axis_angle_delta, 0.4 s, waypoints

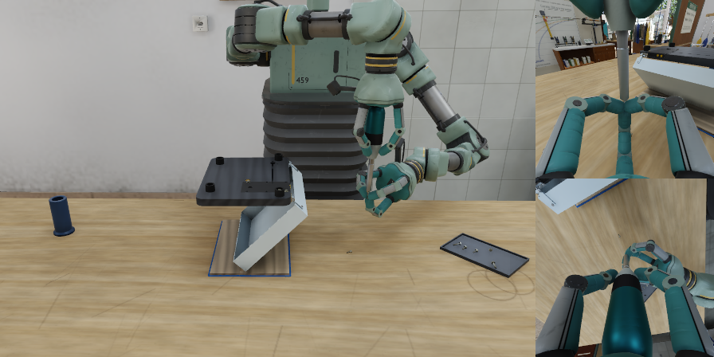R 544 89 235, 4 -1 -100, -62 78 -3, 22, tips 0 -19 146, 20 12 147, -13 9 146. L 546 80 125, 71 -71 -7, -60 -64 48, 0, tips 0 8 131, 7 -5 131, -7 -4 130. Base. Camera 1416 -90 515, -93 -4 -37, -4 100 -1

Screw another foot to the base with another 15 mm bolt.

right position: -0.1 0.1 -0.1; rotation: -0.02 -0.07 -1.00 34.2; gripper: 0.8; thumb: 0.0 2.6 -1.6; index: -3.2 -2.1 -2.4; middle: 2.9 -1.8 -2.4
left position: 0.0 0.0 0.0; thumb: 0.0 -0.1 -0.1; index: -0.2 0.2 -0.2; middle: 0.2 0.1 -0.1
base: 0.0 0.0 0.0
